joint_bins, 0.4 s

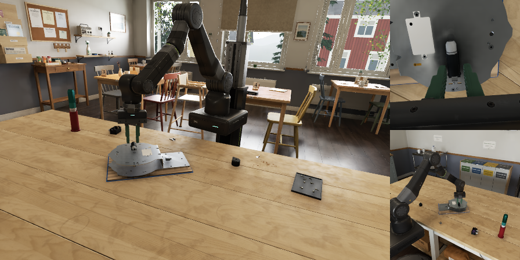R joints 2 54 74 5 48 124, 644 -73 852, 7 6 -100, 77 -63 2, 26. Torso joints 463. Base. Camera 1258 608 1227, -80 -50 -34, -55 84 5

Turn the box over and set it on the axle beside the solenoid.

152 120 136 132 133 66 113 128 128 128 128
